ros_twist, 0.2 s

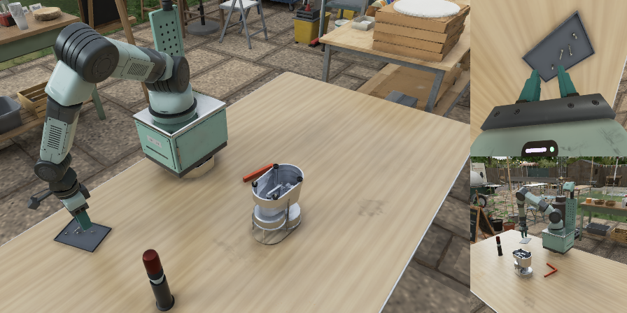R 24 -446 72, 2 2 -100, -100 9 -1, 36. Camera 862 -647 848, -54 57 -62, 75 66 -5

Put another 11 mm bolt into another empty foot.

twist: {linear: {x: -0.031, y: -0.008, z: -0.101}, angular: {x: -0.07, y: 0.02, z: -0.16}}
gripper: {position: 0.036}
